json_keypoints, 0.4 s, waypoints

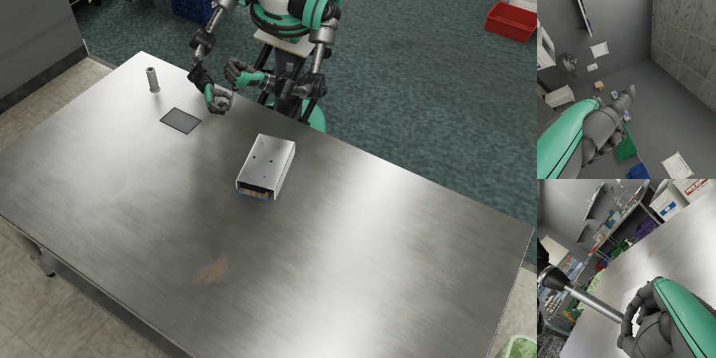R 611 147 196, -23 97 -8, 97 22 -13, 0, tips 17 41 107, 19 51 107, 6 43 70, -10 41 62, -21 40 56. L 622 151 422, -15 -89 43, -99 11 -12, 0, tips 67 -94 80, 21 -40 74, 5 -39 73, -11 -36 70, -27 -38 71. Base. Camera 1612 971 1349, -53 -35 -77, -55 83 -1
{"right": {"points": [638.9, 30.8, 206.4, 601.7, 145.0, 197.7, 621.1, 149.3, 195.1], "thumb": [17.3, 40.7, 106.7], "index": [19.3, 51.2, 106.7], "middle": [6.2, 43.3, 70.0], "ring": [-9.7, 40.9, 62.0], "little": [-21.5, 39.8, 56.1]}, "left": {"points": [639.6, 258.0, 370.3, 612.0, 152.0, 420.3, 631.7, 149.9, 422.7], "thumb": [67.1, -94.5, 79.8], "index": [21.5, -39.9, 73.6], "middle": [4.7, -38.6, 72.9], "ring": [-11.2, -35.8, 70.5], "little": [-27.1, -38.2, 70.8]}, "base": [0.0, 0.0, 0.000]}

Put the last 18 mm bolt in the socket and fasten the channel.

{"right": {"points": [642.0, 15.3, 206.8, 601.6, 128.8, 198.3, 627.2, 134.5, 194.8], "thumb": [17.3, 30.7, 106.4], "index": [17.2, 62.9, 107.4], "middle": [6.3, 43.3, 73.0], "ring": [-9.7, 40.8, 65.0], "little": [-20.5, 38.8, 59.3]}, "left": {"points": [639.6, 255.6, 368.0, 611.7, 150.4, 419.6, 631.4, 148.2, 422.0], "thumb": [63.5, -95.9, 79.7], "index": [21.8, -41.0, 70.5], "middle": [4.8, -40.5, 68.5], "ring": [-11.5, -38.3, 66.6], "little": [-27.4, -39.3, 68.8]}, "base": [0.1, 0.4, 0.000]}
